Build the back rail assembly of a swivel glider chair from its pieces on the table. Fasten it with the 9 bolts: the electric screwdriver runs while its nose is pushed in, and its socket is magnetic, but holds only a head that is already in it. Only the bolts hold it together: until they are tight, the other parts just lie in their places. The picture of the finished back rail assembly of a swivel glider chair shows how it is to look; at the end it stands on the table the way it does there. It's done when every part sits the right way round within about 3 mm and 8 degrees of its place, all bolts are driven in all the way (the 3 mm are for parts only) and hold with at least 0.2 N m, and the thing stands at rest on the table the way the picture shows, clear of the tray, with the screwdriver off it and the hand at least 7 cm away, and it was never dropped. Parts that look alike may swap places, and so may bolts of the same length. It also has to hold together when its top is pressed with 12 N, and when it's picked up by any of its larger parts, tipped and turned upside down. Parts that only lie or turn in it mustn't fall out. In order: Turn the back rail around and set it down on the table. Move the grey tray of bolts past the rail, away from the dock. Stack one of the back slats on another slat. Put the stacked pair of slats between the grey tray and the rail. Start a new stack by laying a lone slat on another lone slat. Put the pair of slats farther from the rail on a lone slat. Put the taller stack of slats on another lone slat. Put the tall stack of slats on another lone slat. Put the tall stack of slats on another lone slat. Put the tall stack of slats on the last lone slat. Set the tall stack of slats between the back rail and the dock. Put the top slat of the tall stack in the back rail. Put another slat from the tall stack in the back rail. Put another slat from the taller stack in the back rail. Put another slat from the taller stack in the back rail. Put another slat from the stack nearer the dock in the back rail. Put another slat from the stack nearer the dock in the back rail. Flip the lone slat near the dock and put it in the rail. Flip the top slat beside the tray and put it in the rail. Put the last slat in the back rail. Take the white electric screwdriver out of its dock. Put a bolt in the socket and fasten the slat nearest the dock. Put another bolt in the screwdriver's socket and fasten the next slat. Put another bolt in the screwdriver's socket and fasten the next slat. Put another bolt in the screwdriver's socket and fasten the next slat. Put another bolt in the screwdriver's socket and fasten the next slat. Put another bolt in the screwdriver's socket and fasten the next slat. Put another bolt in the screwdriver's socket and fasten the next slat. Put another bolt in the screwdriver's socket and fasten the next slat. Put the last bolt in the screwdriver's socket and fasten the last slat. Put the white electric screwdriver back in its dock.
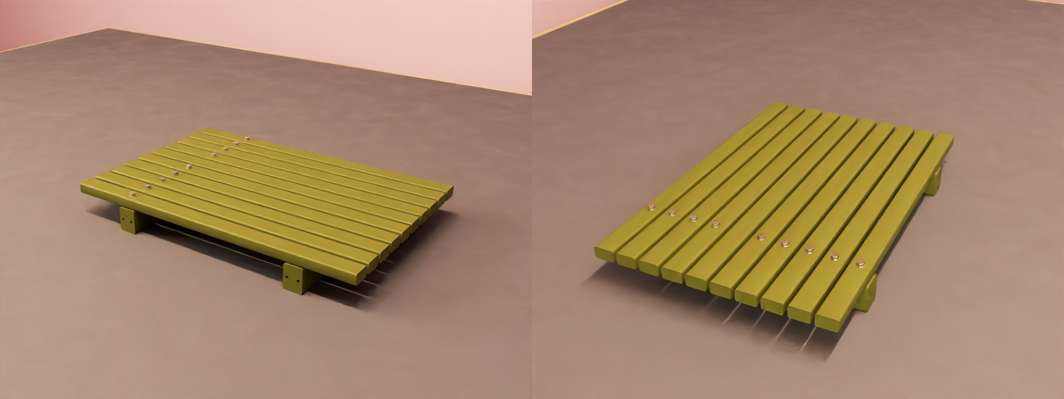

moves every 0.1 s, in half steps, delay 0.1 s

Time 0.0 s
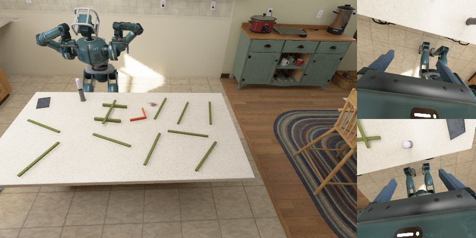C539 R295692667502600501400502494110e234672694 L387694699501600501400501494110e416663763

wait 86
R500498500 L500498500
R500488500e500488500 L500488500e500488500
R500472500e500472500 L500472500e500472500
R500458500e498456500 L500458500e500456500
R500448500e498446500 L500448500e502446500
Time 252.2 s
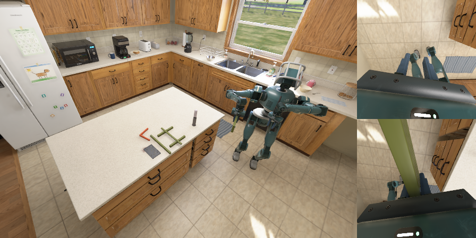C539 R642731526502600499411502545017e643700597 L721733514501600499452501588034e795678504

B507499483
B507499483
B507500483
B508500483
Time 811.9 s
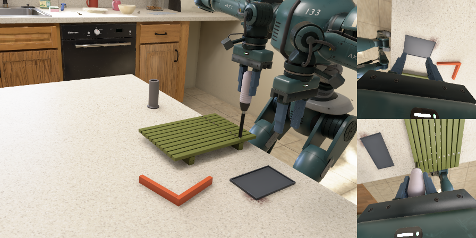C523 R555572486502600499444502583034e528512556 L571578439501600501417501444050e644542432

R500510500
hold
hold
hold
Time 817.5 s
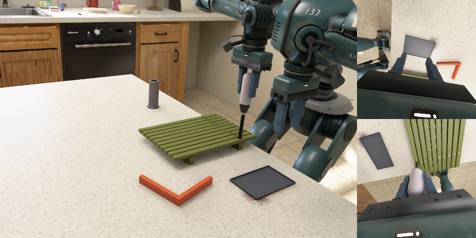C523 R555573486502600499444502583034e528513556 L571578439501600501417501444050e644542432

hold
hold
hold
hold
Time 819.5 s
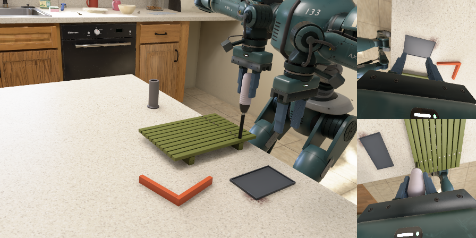C523 R555573486502600499444502583034e528513556 L571578439501600501417501444050e644542432

hold
hold
hold
hold
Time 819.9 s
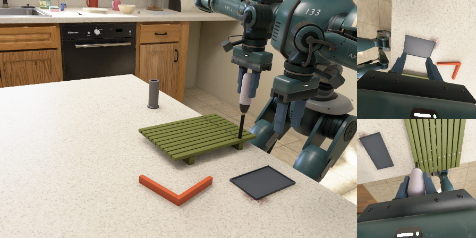C523 R555573486502600499444502583034e528513556 L571578439501600501417501444050e644542432

hold
hold
hold
hold
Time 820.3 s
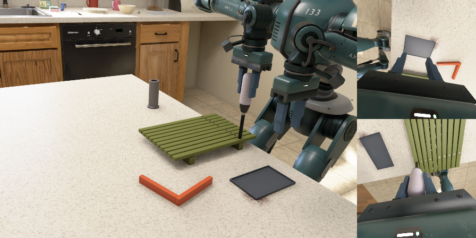C523 R555573486502600499444502583034e528513556 L571578439501600501417501444050e644542432

hold
hold
hold
hold
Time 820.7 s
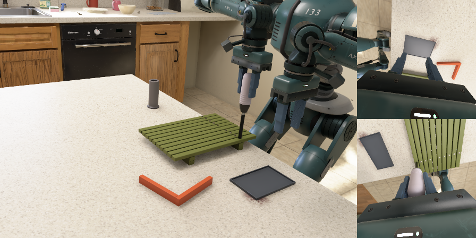C523 R555573486502600499444502583034e528513556 L571578439501600501417501444050e644542432

hold
R498504499
R498492499
R497472503
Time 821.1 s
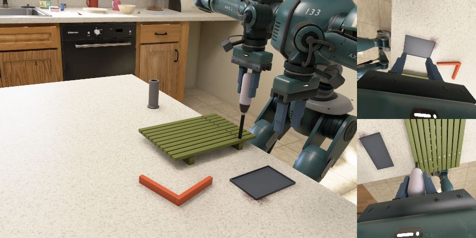C523 R555573486502600499444502583034e528513556 L571578439501600501417501444050e644542432

R491452511
R473444530e483466533
R454454550
R441468566
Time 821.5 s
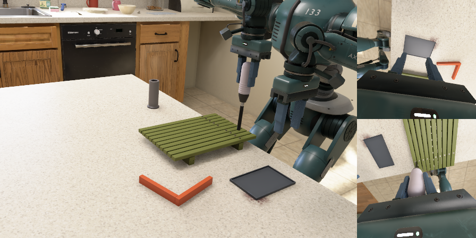C523 R552564489502600498444502583034e527508560 L571578438501600501417502444050e644542432

R436474572
R434478575e464490582
R434478578
R432478574
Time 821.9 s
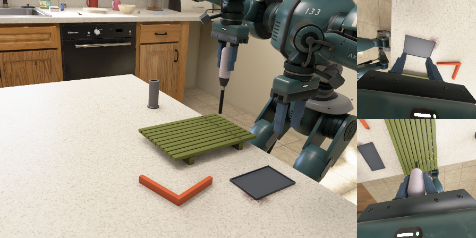C523 R538558505502600498444503583034e518506577 L571578439501600501417502444050e644542432

R432476571
R433478572e487496577
R431480575
R431480578
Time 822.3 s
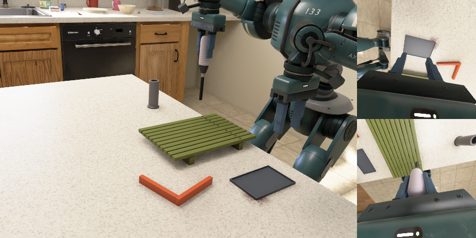C523 R523554521502600498444502583034e513505595 L571578438501600501417502444050e644542432

R432478577
R432476577
R431476578e507500568
R430482577
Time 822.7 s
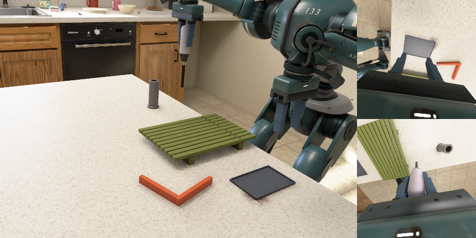C523 R508549538502600498444502583034e512507612 L571578439501600501417502444050e644542432

R429488574
R429494574
R438500570
R452502556
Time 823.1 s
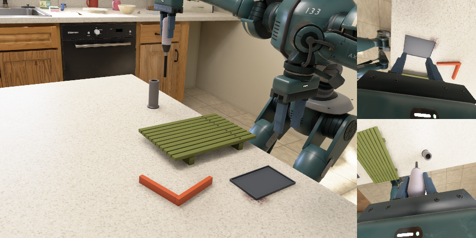C523 R494547553502600498444502583034e514509625 L571578439501600501417502444050e644541432

R467502538e506502521
R483500517
hold
hold
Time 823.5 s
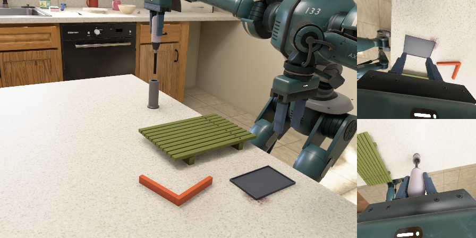C523 R484547564502600498444502583034e515510631 L571578439501600501417502444050e644541432

hold
hold
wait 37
R500500500
R502508501
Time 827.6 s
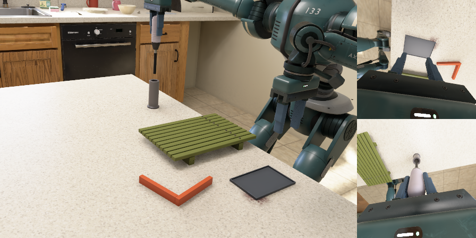C523 R484547564502600499444502583034e515510630 L571578439501600501417502444050e644541432

R502518501
R502534501
R502548501
R503558500
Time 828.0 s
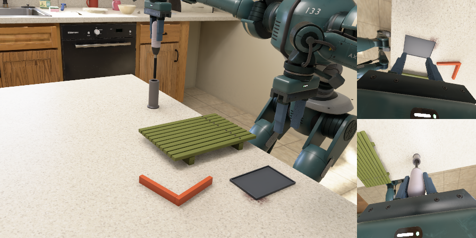C523 R484552564501600499444502583034e515512631 L571578439501600501417502444050e644541432

R506562499
R503562500
R500560500e499516504
R500556500
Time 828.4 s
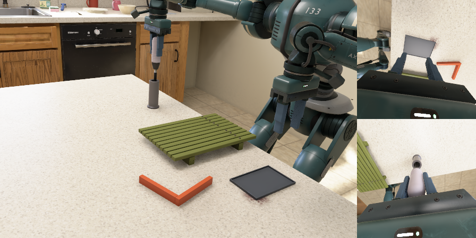C523 R485568564501600499444502583034e515518633 L571578439501600501417502444050e644541432

R503548500
R502538501
R499522502
R499512502
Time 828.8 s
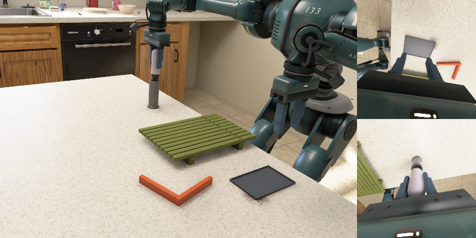C523 R485577564502600499444502583034e514521633 L571578439501600501417502444050e644541432

R500516500
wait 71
R499516502
R499512502
R497510500
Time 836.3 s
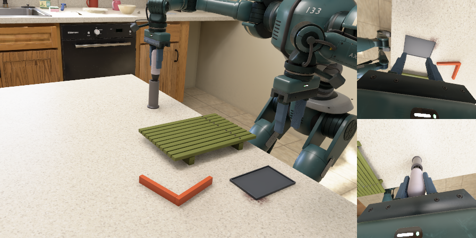C523 R485577564501600498444502583034e514521633 L571578439501600501417501444050e644541432

R497504500
R497500500
R497496500
R497492500
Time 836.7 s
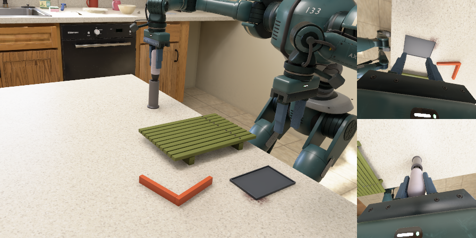C523 R485577564502600498444502583034e514521633 L571578439501600501417502444050e644541432

R500490500
hold
hold
R498498499
R497498500
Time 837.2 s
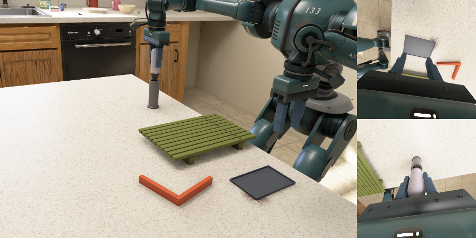C523 R485576564501600498444502583034e514521633 L571578439501600501417502444050e644541432

hold
hold
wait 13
R501498498
hold
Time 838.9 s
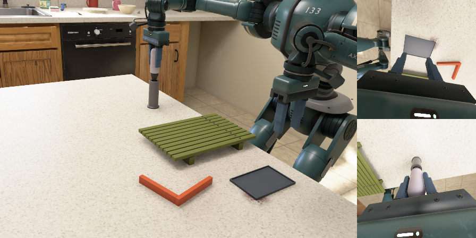C523 R484576564502600499444502583034e514521633 L571578439501600501417502444050e644541432

R503500500
R503502500
R500504500
R498504499
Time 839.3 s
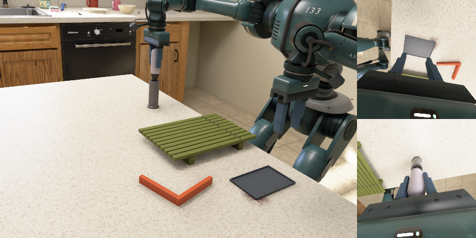C523 R485577564502600499444502583034e514521633 L571578439501600501417502444050e644541432

R498504499
R500504500
R500504500
R502504501
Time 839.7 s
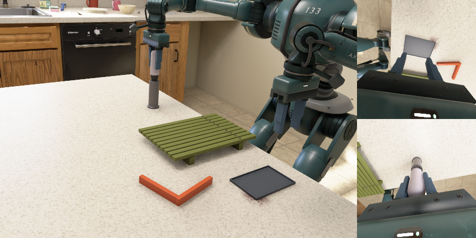C523 R484578564502600499444502583034e514522633 L571578439501600501417502444050e644541432

R502504501
R500504500
R500502500
hold
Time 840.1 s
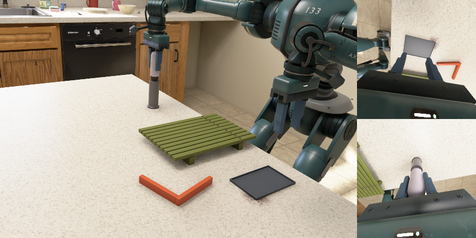C523 R484579564501600499444502583034e514522633 L571578439501600501417502444050e644541432

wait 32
R500500500500500500516
hold
hold
hold
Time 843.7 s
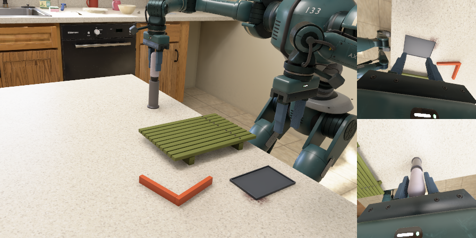C523 R484579564501600499444502583043e514522633 L571578439501600501417502444050e644541432

R502502501
hold
R500494500500500500504
R500478500e501486498
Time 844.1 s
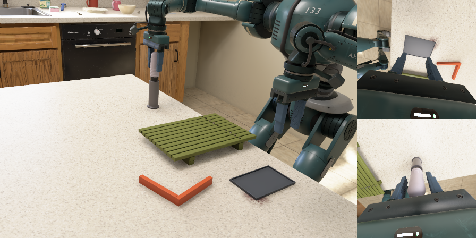C523 R485579564501600499444502583050e514522633 L571578439501600501417502444050e644541432

R500458497500500500507
R500434497
R500418497
R500412497
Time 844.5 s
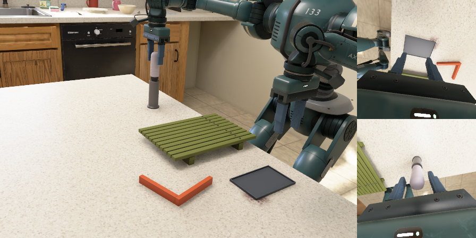C523 R484573564501600499444502583058e514519633 L571578439501600501417502444050e644542432

R500424497
R501442498e502474491
R500466500500500500505
hold
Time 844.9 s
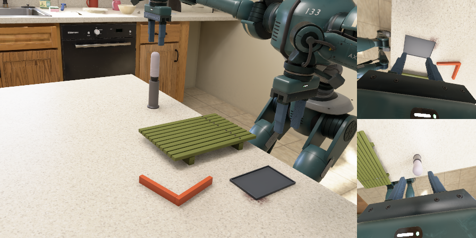C523 R485554563501600499444502583058e515513631 L571578439501600501417502444050e644542432

hold
R500502500500500500497
hold
hold
